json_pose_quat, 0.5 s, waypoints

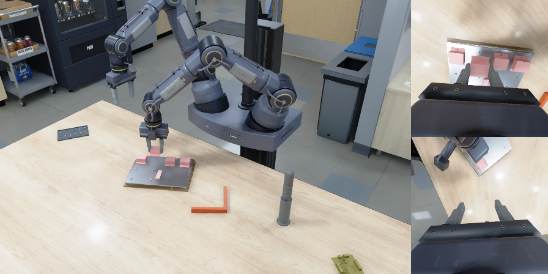R 420 -322 294, 0 0 -100, 100 -6 0, 70. L 413 -176 91, -1 -3 -100, -52 86 -2, 40. Base. Camera 1331 799 1007, -66 -51 -54, -60 80 -2
{"right": {"position": [0.420, -0.322, 0.294], "rotation": [0.001, -0.728, -0.686, 0.002], "gripper": 0.070}, "left": {"position": [0.413, -0.176, 0.091], "rotation": [0.008, 0.267, -0.963, 0.013], "gripper": 0.040}, "base": [0.000, 0.000, 0.000]}

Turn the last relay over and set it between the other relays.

{"right": {"position": [0.420, -0.321, 0.293]}, "left": {"position": [0.413, -0.179, 0.078], "rotation": [-0.004, 0.249, -0.969, 0.005], "gripper": 0.030}}
